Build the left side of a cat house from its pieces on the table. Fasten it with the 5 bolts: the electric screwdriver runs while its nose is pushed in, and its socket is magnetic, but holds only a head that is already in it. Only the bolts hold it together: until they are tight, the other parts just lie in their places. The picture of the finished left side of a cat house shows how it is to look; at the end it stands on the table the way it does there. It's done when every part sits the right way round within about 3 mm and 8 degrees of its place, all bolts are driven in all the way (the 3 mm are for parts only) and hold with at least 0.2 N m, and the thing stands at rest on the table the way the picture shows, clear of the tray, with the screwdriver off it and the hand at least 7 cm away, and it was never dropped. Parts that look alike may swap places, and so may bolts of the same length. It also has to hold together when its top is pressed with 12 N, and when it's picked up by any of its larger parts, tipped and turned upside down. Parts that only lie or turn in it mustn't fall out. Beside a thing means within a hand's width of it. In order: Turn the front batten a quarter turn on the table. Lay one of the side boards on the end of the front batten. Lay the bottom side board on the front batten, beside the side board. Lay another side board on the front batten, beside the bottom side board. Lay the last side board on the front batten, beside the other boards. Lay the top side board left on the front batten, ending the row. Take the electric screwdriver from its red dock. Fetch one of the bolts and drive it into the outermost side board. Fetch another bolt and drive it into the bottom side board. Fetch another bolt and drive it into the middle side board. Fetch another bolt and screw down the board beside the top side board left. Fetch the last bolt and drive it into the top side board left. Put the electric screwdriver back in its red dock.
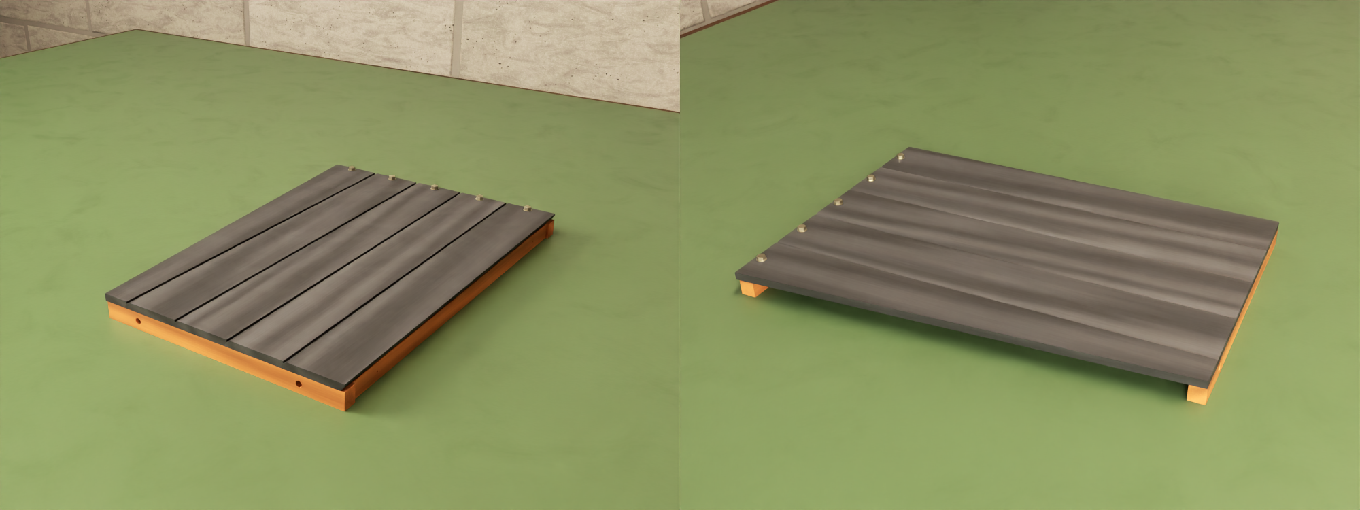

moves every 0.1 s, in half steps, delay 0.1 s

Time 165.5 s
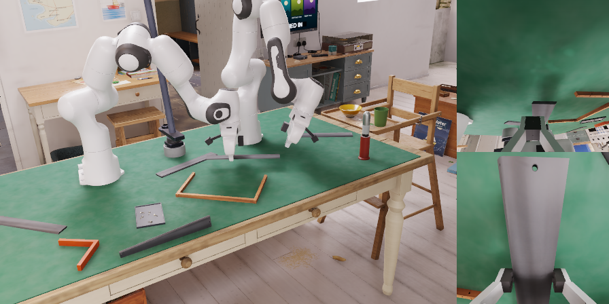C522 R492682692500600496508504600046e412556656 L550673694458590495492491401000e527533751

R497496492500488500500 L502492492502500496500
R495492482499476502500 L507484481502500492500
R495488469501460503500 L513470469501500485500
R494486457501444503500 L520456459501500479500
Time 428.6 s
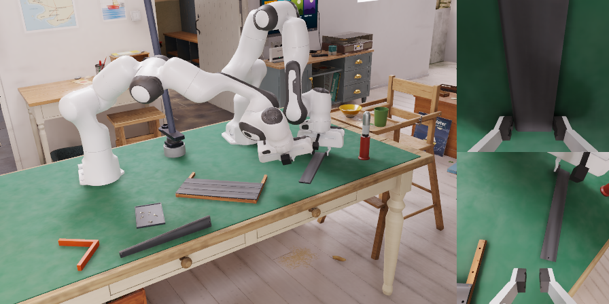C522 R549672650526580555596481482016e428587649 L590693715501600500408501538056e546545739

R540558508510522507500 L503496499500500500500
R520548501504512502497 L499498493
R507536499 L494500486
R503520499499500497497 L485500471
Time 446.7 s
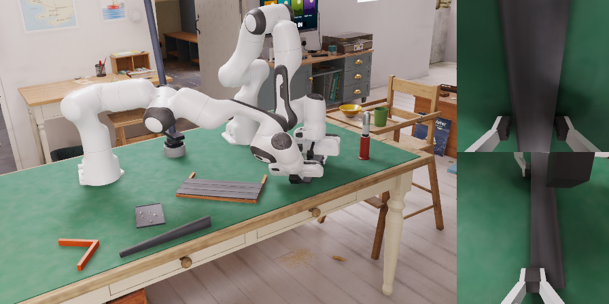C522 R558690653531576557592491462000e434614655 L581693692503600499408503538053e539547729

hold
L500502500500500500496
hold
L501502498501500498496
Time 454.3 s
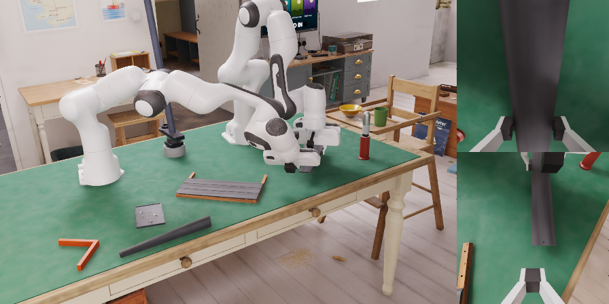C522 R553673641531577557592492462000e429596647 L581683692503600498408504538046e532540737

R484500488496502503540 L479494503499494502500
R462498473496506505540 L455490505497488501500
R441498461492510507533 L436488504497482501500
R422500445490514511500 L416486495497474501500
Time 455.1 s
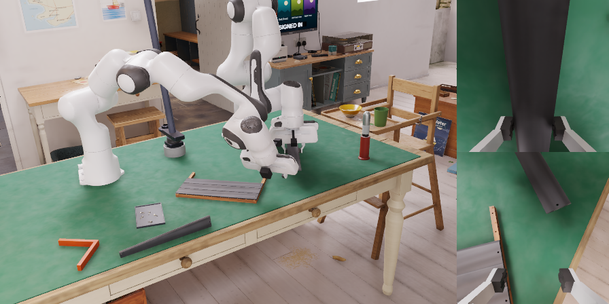C522 R529673625529585544586497449064e420575643 L555679688502600496400502506046e522535742

R407502440488516516500 L417500429496460505500
R408504438486514515500 L415500432496456505500e460510472
R411506437487514514500 L408500438497454505500
R409504436489516514500 L402500446497452507500
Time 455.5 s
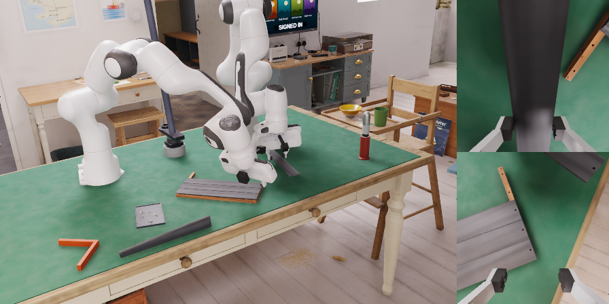C522 R510674612525591533580500440064e412564643 L536679674500600494404498473046e515536737

R410502439488516516500 L399500456497450507500
R408500438488516516500 L393498468497450507500
R405500439489516514500 L389496477497450505500
R406500437489516514500 L390496485497450507500
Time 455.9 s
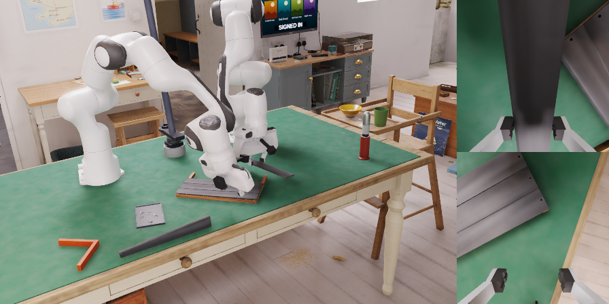C522 R490674599519596522572502431064e406557644 L514679665498600491421493439046e505538734

R406502437489516514500 L392498490497448507500
R407502440487514514500 L393496493498448508500
R407500440487516514500 L393492493498450508500
R409500440489516514500 L406500492497456505500
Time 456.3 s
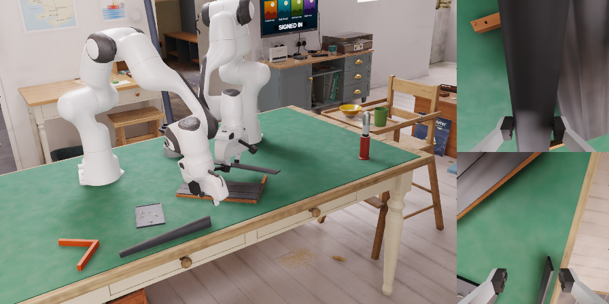C522 R470675586512598512563502423064e401552645 L491678663497599489451489414046e495539735

R407502440488516516500 L423514494498466504500
R412502444489514514500 L449528495498478504500
R424500450490512511500 L471540500498488504500
R445500462491510509500 L489540499499494502500
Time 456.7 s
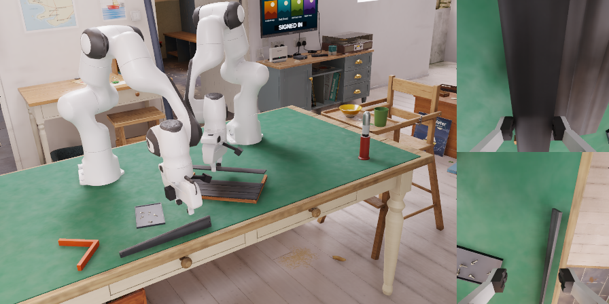C522 R451675574504600503554501416064e397550645 L476682661497599487472486405046e486542735

R465500476495506506500 L496532498e485522475
R485500490 L499518497
hold
R502500501499500502500
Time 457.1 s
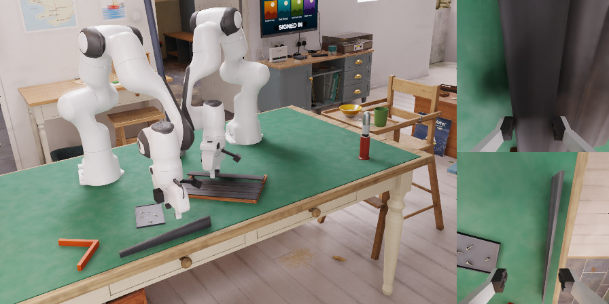C522 R445675569501600500551500414064e396549644 L475688661497599487474486404046e483547729

hold
hold
L500500500
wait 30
L500504500
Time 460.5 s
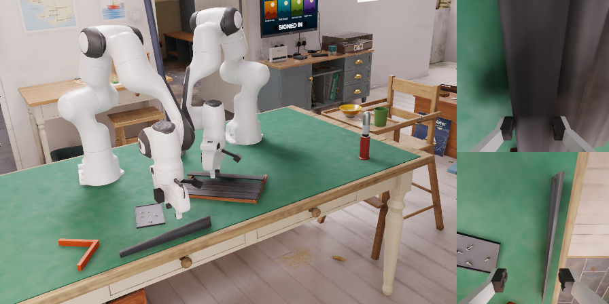C522 R445675569500600500551500414064e397549644 L476688661497599487474486404046e483547729

L502508501
L502510501
L500506500
L498504499
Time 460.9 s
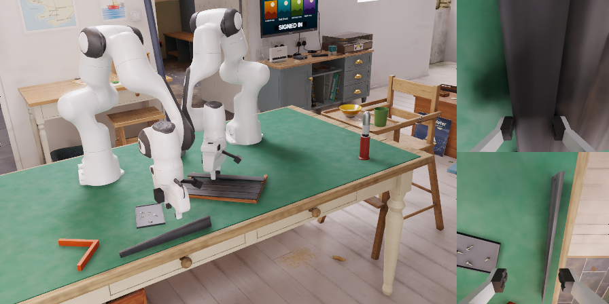C522 R445675569500600500551500414064e397549644 L476689661497599487474486404046e483548728

L501504498
hold
L500502500
hold
hold
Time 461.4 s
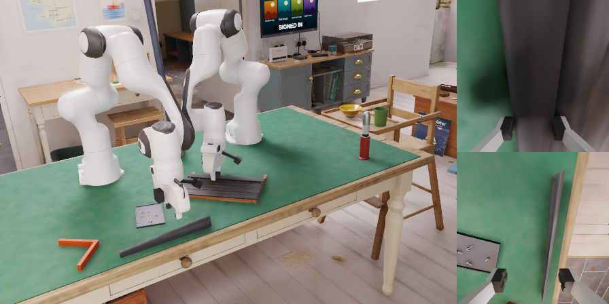C522 R445675569500600500551500414064e397549644 L476690661497599487474486404046e483548727

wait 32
L500498500
L500496500
hold
hold
L500502500
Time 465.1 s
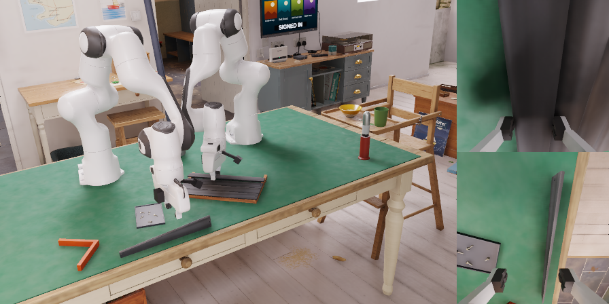C522 R445675569500600500551500414064e397549644 L476689661497599487474486404046e483548727

hold
L502504501
hold
hold
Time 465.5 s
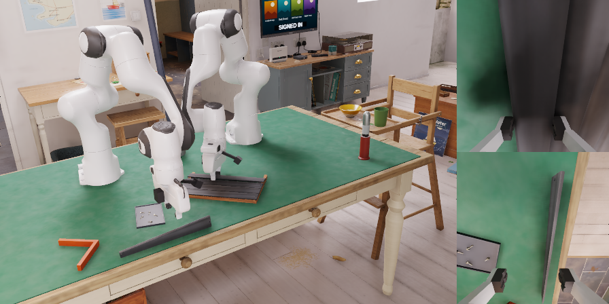C522 R445675569500600500551500414064e397549644 L476690661497599487474486404046e483548727

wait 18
L500500500
hold
hold
hold
hold
hold
hold
hold
hold
hold
hold
hold
hold
hold
hold
L500500500500500500514
L500500500500500500513
hold
hold
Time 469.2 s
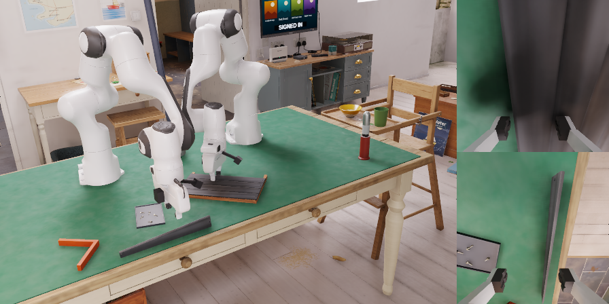C522 R445675569500600500551500414064e397549644 L476690661497599487474486404059e483548727

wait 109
R500500500500500500496
R504506495
R510514489
R517526479500502500496
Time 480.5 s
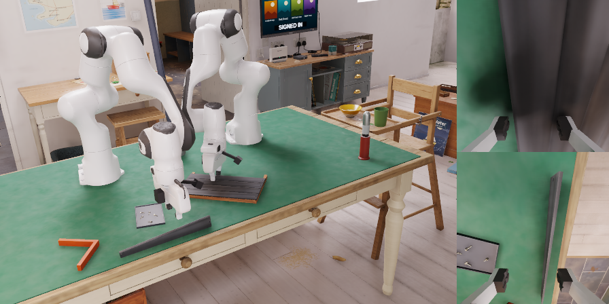C522 R446675569500600500551500414060e397550644 L476690661497599487474486404059e483548727

R525534472
R524538474500502500496
R514536485
R503530493500500500496
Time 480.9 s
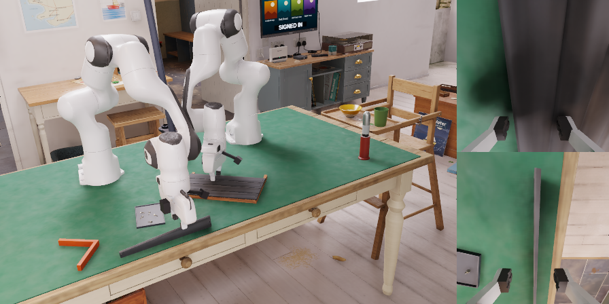C522 R450682563499600500549501413052e402556639 L476690661497599487474486404059e483548727

R501528498
R500522500498500499496
R501518503
R502508501500500500496
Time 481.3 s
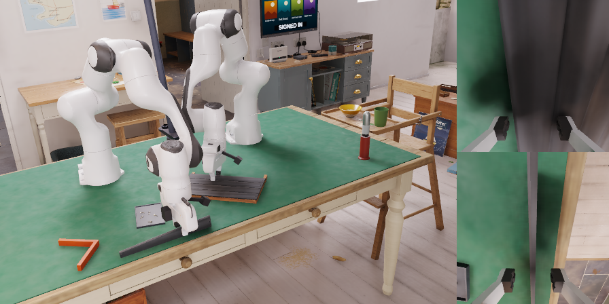C522 R450688563499600500550500413044e404560637 L476690661497599487474486404059e483548727

hold
R500500500500500500496
hold
R500500500500500500496
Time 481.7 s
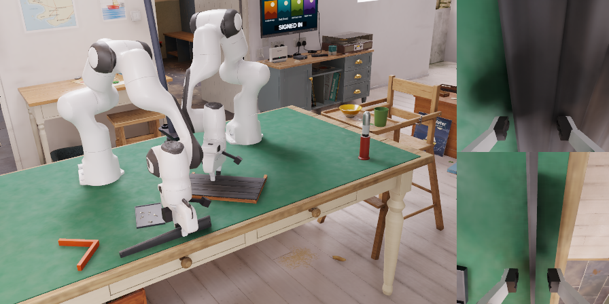C522 R450689563499600500550500413036e404561637 L476690661497599487474486404059e483548727

hold
R500500500500500500496
hold
R500500500500500500496
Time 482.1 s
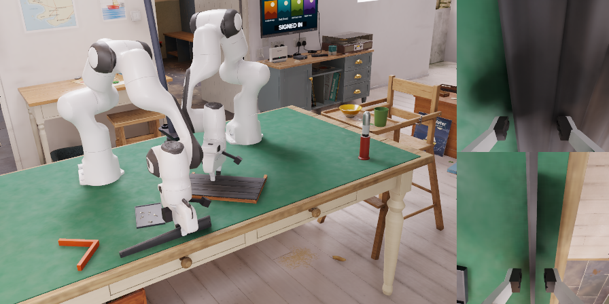C522 R450689563499600500550500413028e404561637 L476690661497599487474486404059e483548727

hold
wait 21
R500500500500500500495
hold
hold
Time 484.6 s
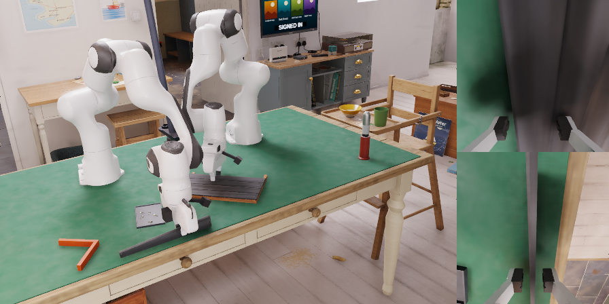C522 R450689563499600500550500413023e404561637 L476690661497599487474486404059e483548727

R500500500500500500495
hold
R500500500500500500496
hold
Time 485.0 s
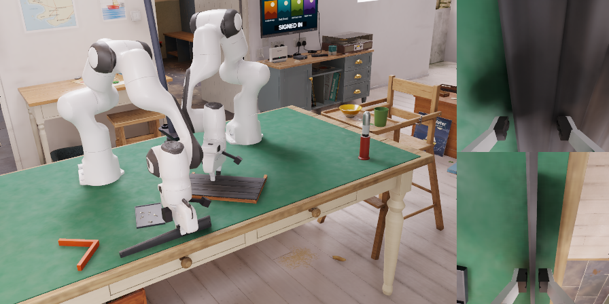C522 R450689563499600500550500413010e404561637 L476690661497599487474486404059e483548727

R500500500500500500497
hold
R500500500500500500497
hold
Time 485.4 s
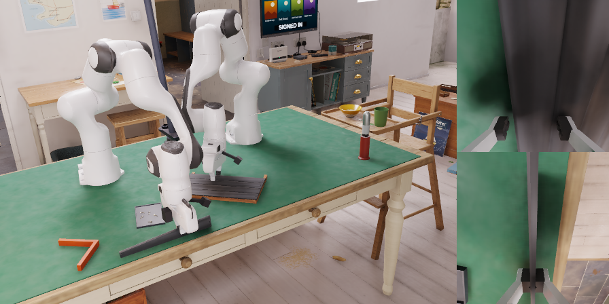C522 R450689563499600500550500413005e404561637 L476690661497599487474486404059e483548727

hold
R500500500500500500505
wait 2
R500494500
R500488500
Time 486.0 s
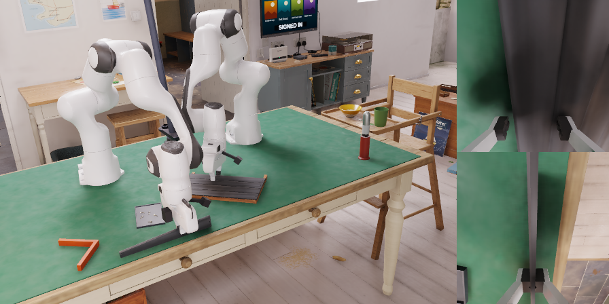C522 R450689563499600500550500413005e404561637 L476690661497599487474486404059e483548727

R500476500
R500466500
R501454498
R501448498
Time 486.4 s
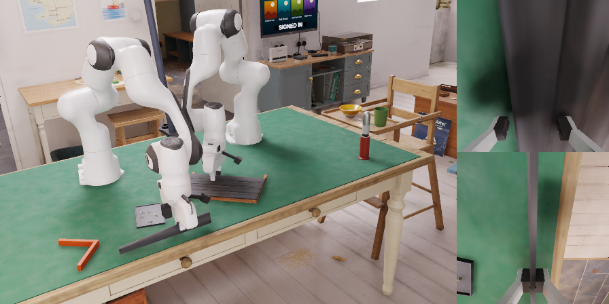C522 R450684563500600500550500413005e403558638 L476690661497599487474486404059e483548727

R501456498
R500470500
R497488501
hold
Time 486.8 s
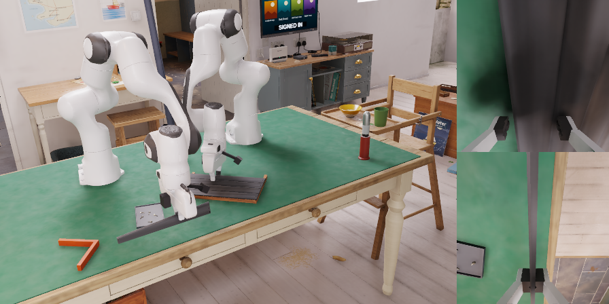C522 R450676563499600500550501413005e400554641 L476690661497599487474486404059e483548727

hold
hold
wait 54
R502498501
R503490504504504497500
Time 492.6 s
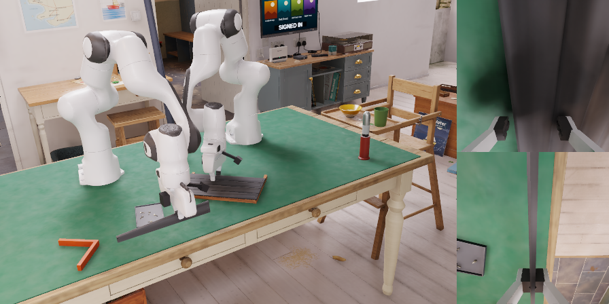C522 R450675563499600500550500413005e400553641 L476690661497599487474486404059e483548727

R504478506507508495500
R505458513512514488500
R509438522520522481500
R514420531529530476500 L500490500
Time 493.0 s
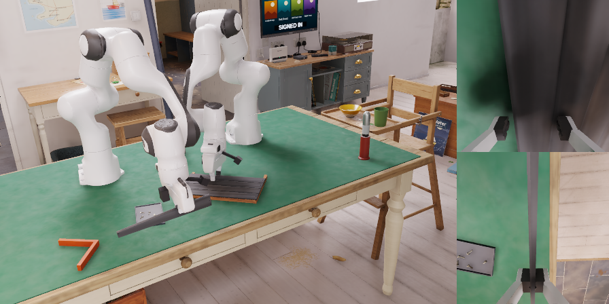C522 R451669565506600506543503410005e397551642 L476690661497599487474486404059e483548727

R518414542537534474500 L499478502
R523414553541536471500 L498456499
R527418564545538471500 L494436499502504501496
R532430576551538473500 L479418497505518504500
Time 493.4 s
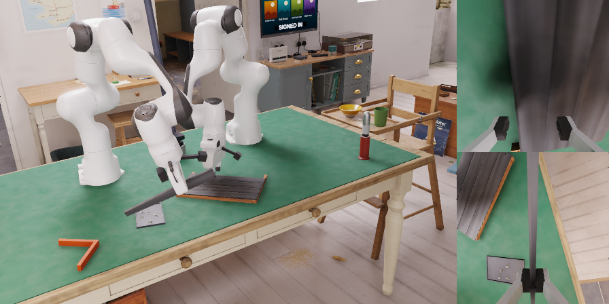C522 R455651575529592527521522405005e387543646 L476684662496599487474486405059e483545731

R537444584552534476500 L464410496505534507500
R538462592552532479500 L459406493506544505500
R538476596552530479500 L461402492504548500500
R537488598552526480500 L467398491499550493500
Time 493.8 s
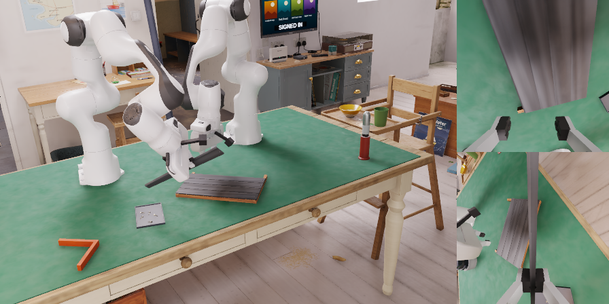C522 R463641592552572547503553415005e381538651 L468665661491599492450488414055e492536743

R536494600551524482500 L472394489494548488500
R536500600551524482500 L483404490493542483500
R535508597553522483500 L494422488491534478500
R533524592554520484500 L500452491492522480500
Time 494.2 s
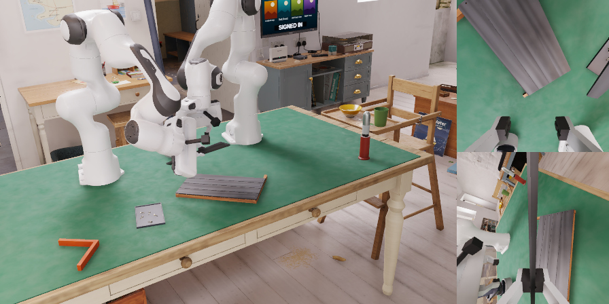C522 R470640613569545557498580440005e380537653 L464644659498600490424492436055e504531754

R532540586556516485500 L500480491494514488500
R527550573553512488500 L502518492
R520550554545510490500 L503542490
R513540533530506492500 L503546493
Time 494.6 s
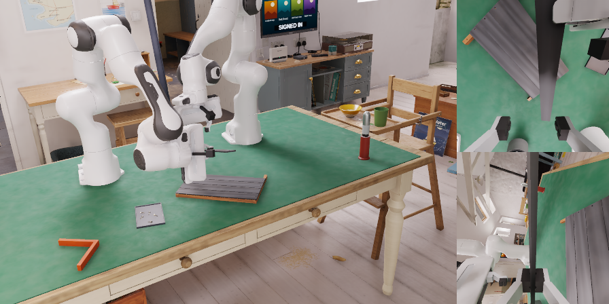C522 R477648629578515561502597474005e386542648 L464642657505599487418497443055e505531755

R506528520520504494500 L500532496498500499500
R502514510 L501516498
L500506500500500500500
hold
